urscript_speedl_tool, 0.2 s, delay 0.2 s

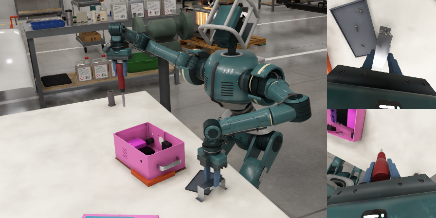R -226 505 1711, 0 100 -2, -94 1 35, 34. L 141 775 1190, 0 100 0, 59 0 -81, 37. Base. Camera 833, -2 38 93, 100 5 0

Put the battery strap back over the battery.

speedl(in_tool([0.000, 0.000, 0.000, 0.00, 0.00, 0.00]), a=5) # right
rq_move(254) # right
speedl(in_tool([0.004, 0.003, -0.062, 0.00, 0.00, 0.00]), a=5) # left
rq_move(255) # left
set_base([0.000, 0.000, 0.00])
